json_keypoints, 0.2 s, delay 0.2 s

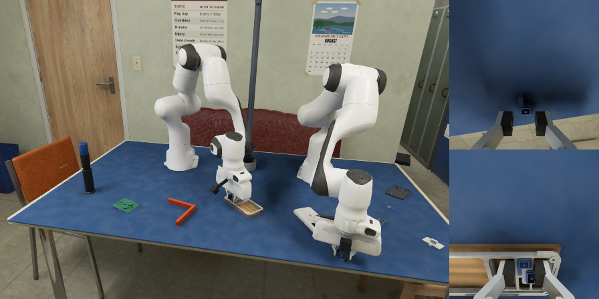R 381 -23 26, 0 0 -100, -69 -73 0, 21. L 653 384 24, 1 0 -100, 24 97 0, 24. Camera 1489 128 681, -92 -16 -36, -18 98 2
{"right": {"points": [380.9, -23.2, 146.3, 394.5, -8.1, 26.3, 366.5, -37.5, 26.3]}, "left": {"points": [651.8, 383.8, 144.5, 658.0, 405.0, 24.5, 647.3, 362.4, 24.4]}}

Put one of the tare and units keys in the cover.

{"right": {"points": [380.9, -23.1, 146.4, 394.5, -7.9, 26.4, 366.5, -37.4, 26.4]}, "left": {"points": [649.8, 384.9, 135.7, 655.8, 406.0, 15.7, 645.1, 363.5, 15.7]}}
